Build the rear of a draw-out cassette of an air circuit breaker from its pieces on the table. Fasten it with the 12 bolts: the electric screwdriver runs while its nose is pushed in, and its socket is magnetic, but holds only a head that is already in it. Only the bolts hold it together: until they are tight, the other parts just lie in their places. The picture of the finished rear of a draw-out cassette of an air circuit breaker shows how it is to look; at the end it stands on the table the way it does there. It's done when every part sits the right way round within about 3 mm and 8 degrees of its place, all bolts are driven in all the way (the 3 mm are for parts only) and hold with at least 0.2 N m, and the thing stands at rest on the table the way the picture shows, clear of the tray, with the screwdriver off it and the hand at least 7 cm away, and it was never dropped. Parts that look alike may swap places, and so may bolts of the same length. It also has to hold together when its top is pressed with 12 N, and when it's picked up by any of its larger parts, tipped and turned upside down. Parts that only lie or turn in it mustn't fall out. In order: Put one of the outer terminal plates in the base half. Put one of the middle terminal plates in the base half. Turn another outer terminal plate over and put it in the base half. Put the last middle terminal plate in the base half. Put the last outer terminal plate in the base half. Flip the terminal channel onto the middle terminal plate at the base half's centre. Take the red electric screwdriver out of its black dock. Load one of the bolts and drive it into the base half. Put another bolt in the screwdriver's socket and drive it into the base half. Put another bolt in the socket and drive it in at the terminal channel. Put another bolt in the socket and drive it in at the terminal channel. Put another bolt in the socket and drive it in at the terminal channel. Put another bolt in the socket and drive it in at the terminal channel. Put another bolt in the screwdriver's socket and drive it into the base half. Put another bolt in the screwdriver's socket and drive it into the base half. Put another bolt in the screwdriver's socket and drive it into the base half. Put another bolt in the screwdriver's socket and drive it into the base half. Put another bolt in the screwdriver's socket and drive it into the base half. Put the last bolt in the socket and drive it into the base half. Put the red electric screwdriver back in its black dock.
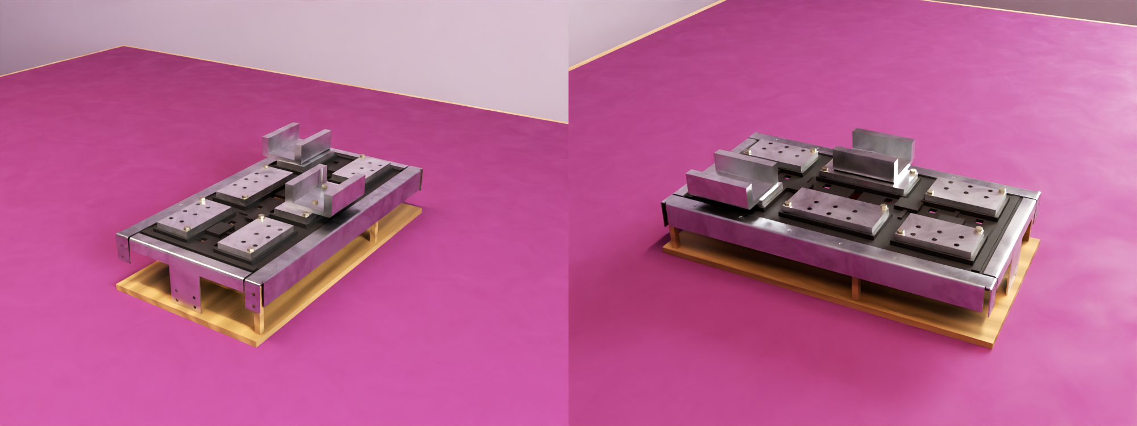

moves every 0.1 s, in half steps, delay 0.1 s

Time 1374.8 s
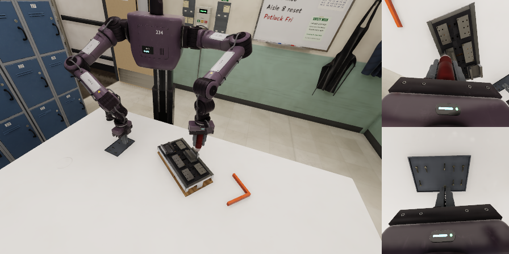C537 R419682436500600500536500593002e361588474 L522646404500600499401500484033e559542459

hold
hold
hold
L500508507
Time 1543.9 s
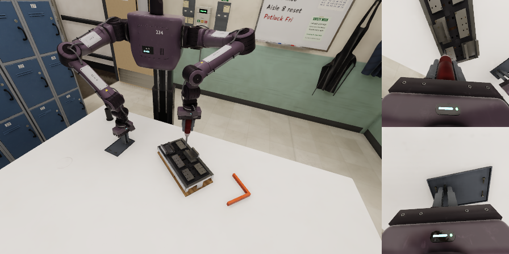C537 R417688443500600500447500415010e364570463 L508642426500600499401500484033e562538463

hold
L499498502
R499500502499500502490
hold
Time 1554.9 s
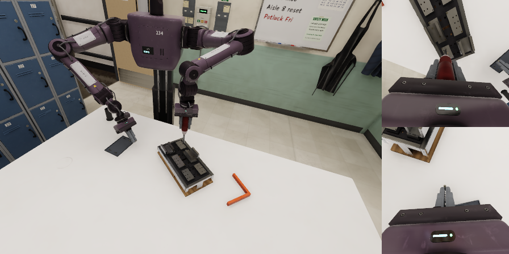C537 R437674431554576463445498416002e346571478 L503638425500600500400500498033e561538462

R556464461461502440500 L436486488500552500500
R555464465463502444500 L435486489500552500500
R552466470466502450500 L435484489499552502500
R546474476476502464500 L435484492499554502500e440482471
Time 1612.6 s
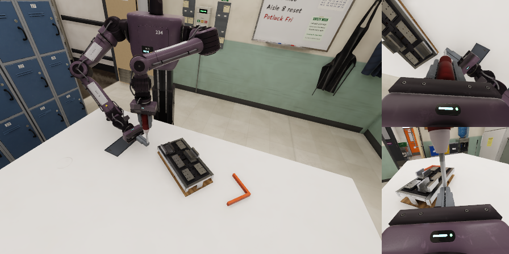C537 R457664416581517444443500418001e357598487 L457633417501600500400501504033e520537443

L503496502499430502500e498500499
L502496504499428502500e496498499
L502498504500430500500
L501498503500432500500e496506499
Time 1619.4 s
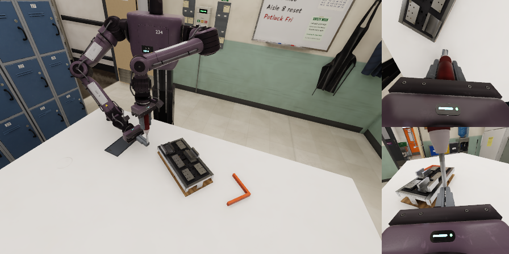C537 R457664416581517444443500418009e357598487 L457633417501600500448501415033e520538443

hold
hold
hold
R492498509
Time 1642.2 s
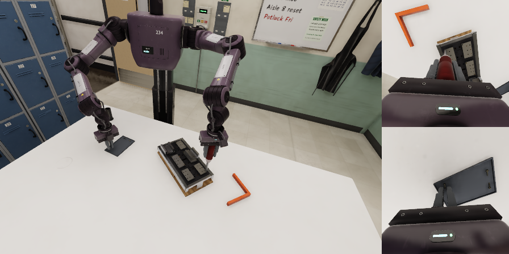C537 R401685427500600500571500570008e356591481 L534644385500600500401500484033e550544453

R498510503500498500500
R499506502 L498498506
R499504502 L497498505
R499504502498500499492
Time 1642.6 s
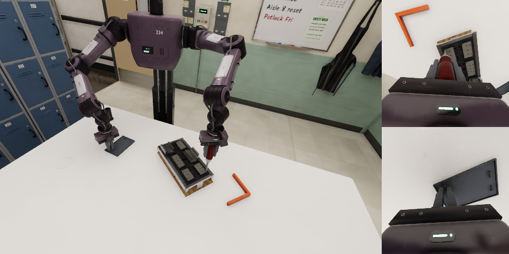C537 R401688427500600500570500572008e356592481 L534644386500600499401500484033e551544453

R501504503 L498500503
L498504506
L500506507
L501510506
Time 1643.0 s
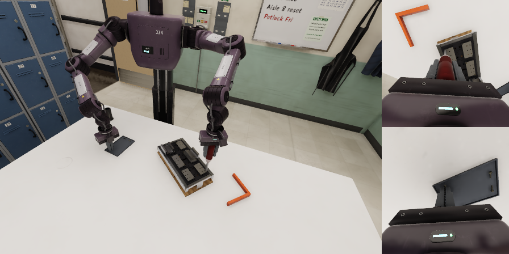C537 R401688427500600500570500572002e356592481 L534645386501600499401500484033e551544453

L501510506
hold
hold
hold
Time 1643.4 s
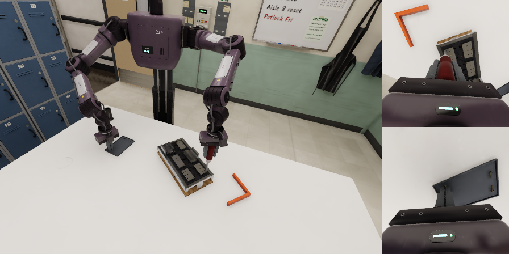C537 R401688427500600500570500572002e356592481 L534645386500600499401500484033e551544453

hold
L500508507
R499498502
hold
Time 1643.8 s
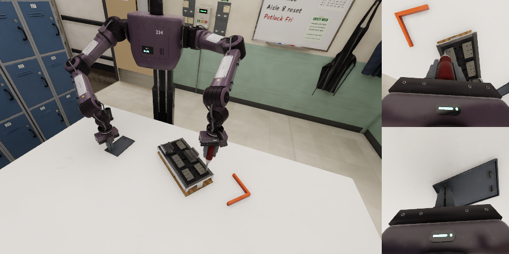C537 R401688427500600500570500572002e356592481 L534645386500600499401500484033e551545453

hold
hold
hold
L501508506
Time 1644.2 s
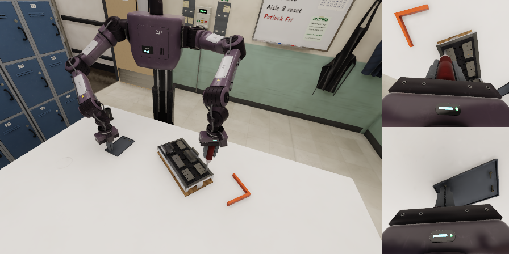C537 R400688427500600500570500572002e356592481 L534645386500600499401500484033e551545453

hold
hold
hold
hold
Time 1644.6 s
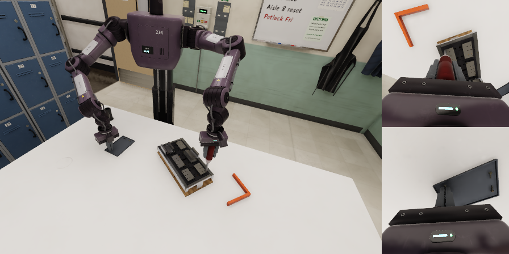C537 R400688427500600500570500572002e356592481 L534646386500600499401500484033e551545453

hold
hold
L500506507
hold
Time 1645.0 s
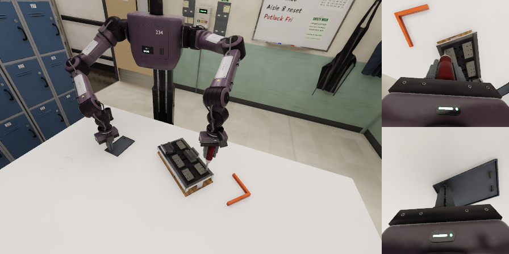C537 R400688427500600500570500572002e356592481 L534646386500600499401500484033e551545453

L500508507
hold
hold
L501506506
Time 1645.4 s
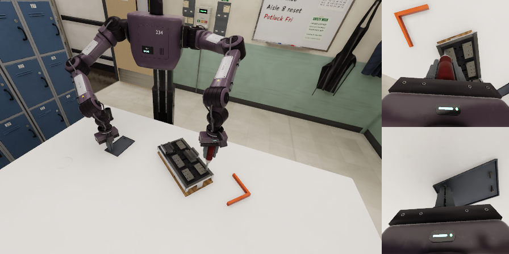C537 R401688427500600500570500572002e356592481 L534646386500600499401500484033e551545453

hold
hold
hold
L500508507
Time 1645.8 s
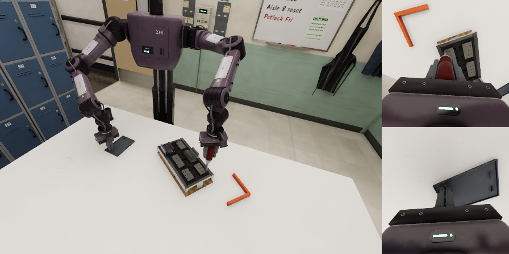C537 R400688427500600500570500572002e356592481 L534646386500600499401500484033e551545453

hold
hold
hold
hold
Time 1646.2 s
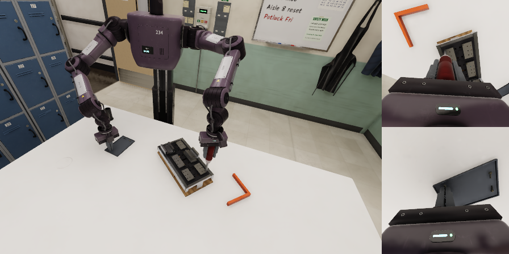C537 R400688427500600500570500572002e356592481 L534646386500600499401500484033e551545453

L501508506
hold
hold
hold
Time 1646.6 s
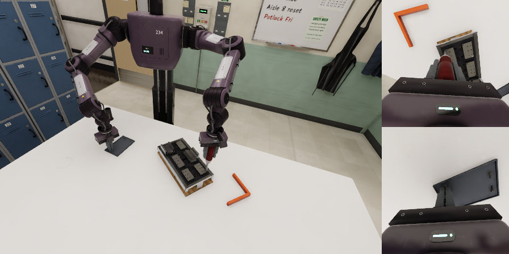C537 R400688427500600500570500572002e356592481 L534646386500600499401500484033e551545453

hold
hold
hold
hold
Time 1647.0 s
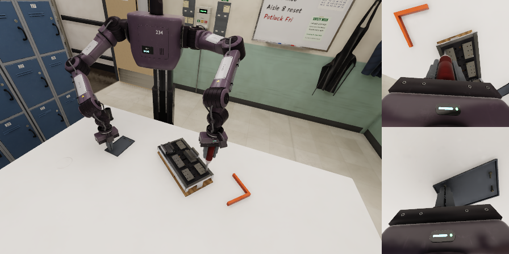C537 R400688427500600500570500572002e356592481 L534646386500600499401500484033e551545453

hold
hold
hold
hold
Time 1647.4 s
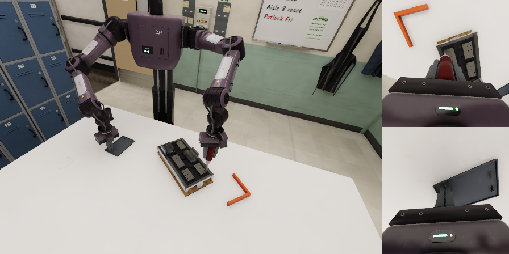C537 R400688427500600500570500572002e356592481 L534646386500600499401500484033e551545453

L501508506
hold
hold
hold
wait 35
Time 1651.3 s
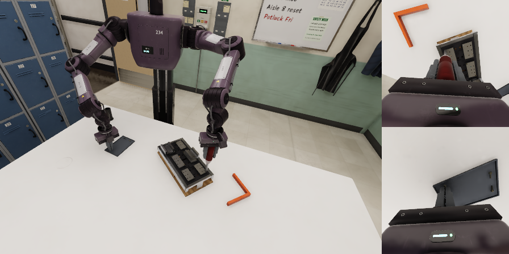C537 R400688427500600500570500572002e356592481 L534646386500600499401500484033e550545453

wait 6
R499498502 L501504506
R499484502 L501498503
R502468501500498500500 L500492500
R510458500496486495500 L500484500
R518458498492470490500 L499478502
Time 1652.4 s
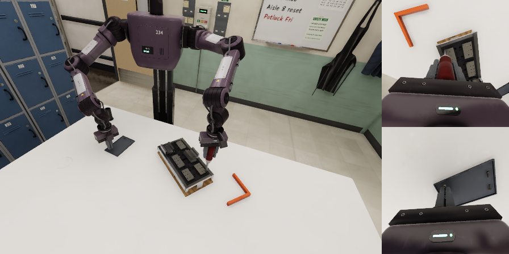C537 R400685427500600500569500572002e355591481 L534646385500600500401500484033e550545453

R526470498486454485500 L490462508497506501500
R532484500481442482500 L474460516498514499500
R534490499475436483500 L451468525500524500500
R537490496471434485500e477486516 L431478530500534500500
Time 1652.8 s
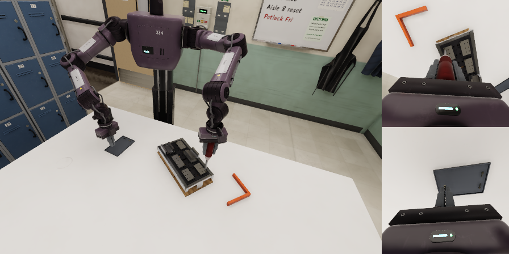C537 R406679426512599492542503591002e349588485 L532640386500600499401500489033e552541454

R537492496470436487500 L419484534500540500500
R537490496467436487500 L412486537500544500500
R537488496464438490500 L412488539500546500500
R537488496460440492500 L414488541500546500500
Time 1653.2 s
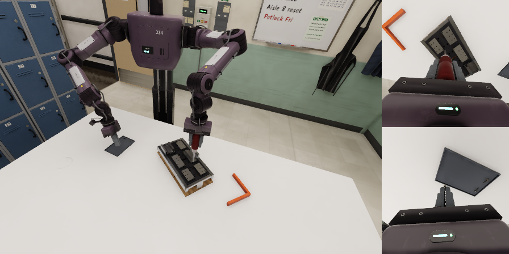C537 R415677425529594480494523597002e344585489 L514636393500600499402500519033e550538454

R537488499457440495500 L414486541500546500500
R537488499455442496500 L412486539502546501500
R536488498453444497500 L412486537502546501500
R537488496450446499500 L412486537500546500500
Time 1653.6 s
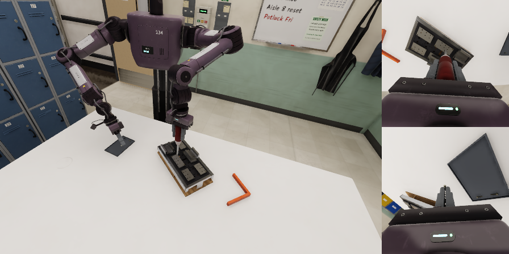C537 R423674424545584468455552573002e341584493 L495634402500600499415500553033e544535451

R537488496447450500500 L412488537500546500500
R536488498446452502500 L413488535500544500500e442486482
R536486498443454505500 L420488532499542502500
R537486496441458505500e507508493 L427488532499538502500
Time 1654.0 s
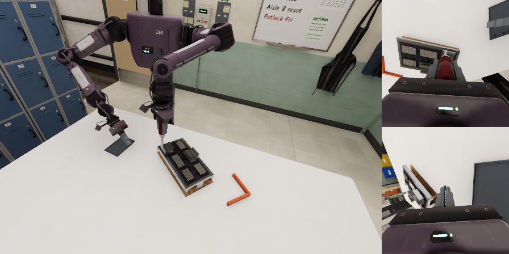C537 R431672422559569459434571525002e341585495 L475632410500600500439500579033e533533447

R536486498439460507500 L442490528500532500500
R537484499437464508500 L454492522500526500500
R539486500436466509500 L468494515502516501500
R537486499434470511500 L483496510502510501500
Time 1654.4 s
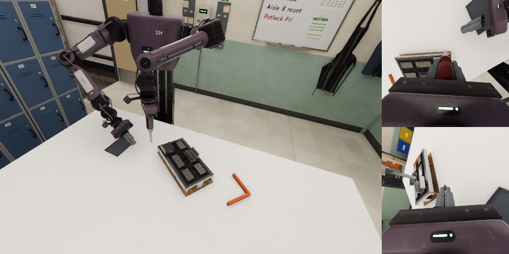C537 R439669421570551451431566470002e343588494 L461630415500600499461501592033e523531445

R538486497433474513500 L494496508
R537486499433476513500
R534484499436480512500
R533486498442486511500
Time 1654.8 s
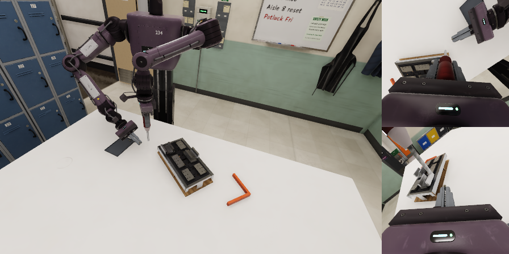C537 R447666420578532446437533430002e348593492 L458630417500600500465500594033e521531445

R534490492456490508500
R537494484471494504500
R532496485484498501500 L502498501
R521498490
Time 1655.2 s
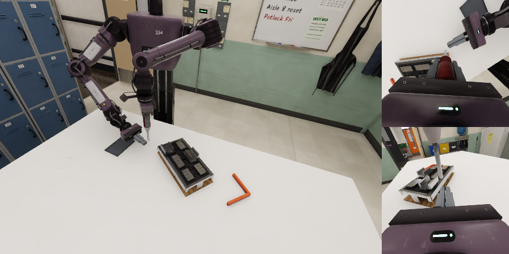C537 R455664418581517444443502418002e355598489 L458630417500600500465500594033e521531445

R509498497
hold
hold
hold
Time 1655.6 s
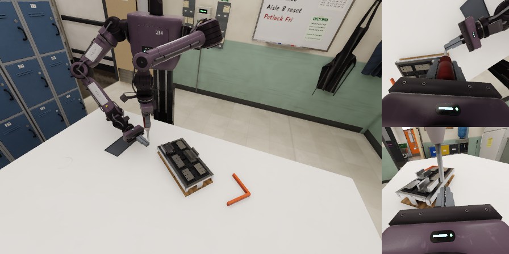C537 R457664416581516443443501418002e357599488 L458630417499600500465500594033e521531445

hold
hold
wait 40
L497500501
L494504501
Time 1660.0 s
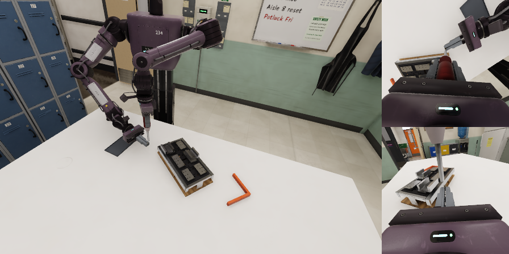C537 R457664416581516443443501418002e357599488 L458630417499600500465500594033e521531445

L494506501
L497506501
L499504502
L501502503
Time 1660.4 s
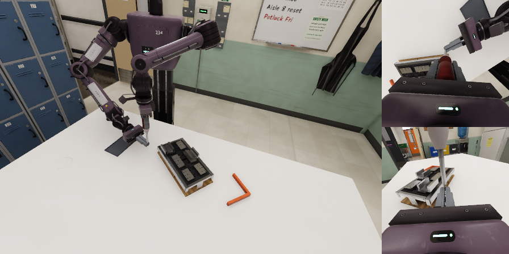C537 R457664416581516443443501418002e357599488 L457632416500600500465500594033e520532444

L502502501
hold
L503498502499484502500
L503498502497464501500
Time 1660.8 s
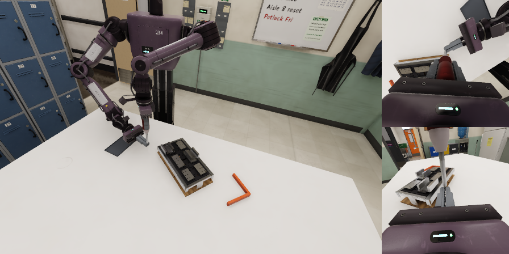C537 R457664416581516443443501418002e357599488 L457633416499600500463499593033e519533444

L503498502498452499500
L503498502500448500500
L502498504500446500500e499510497
L501498506498446499500
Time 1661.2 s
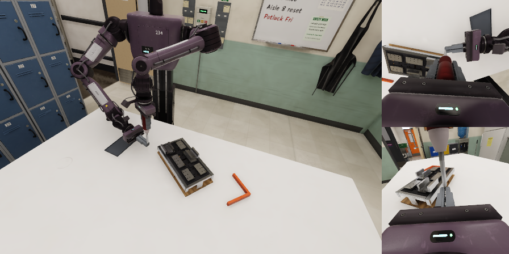C537 R457664416581516444443501418002e357599488 L457633416499600500432499573033e521535444

L499498504498446499500
L499498504500446500500
L499498502500448500500e491500499
L499498502500448500500e488492499
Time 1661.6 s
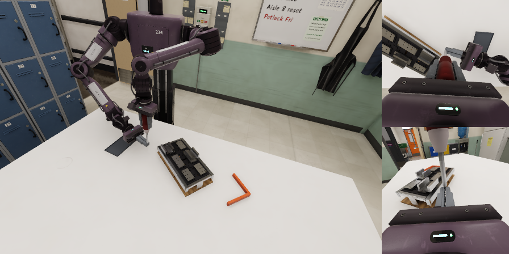C537 R457664416581516443443501418002e357599488 L457633417500600499408500539033e522538443

L499496502500444500500
L502496501500438500500e496504499
L503496502501434503500e496496502
Re501498491 L503496502499430502500
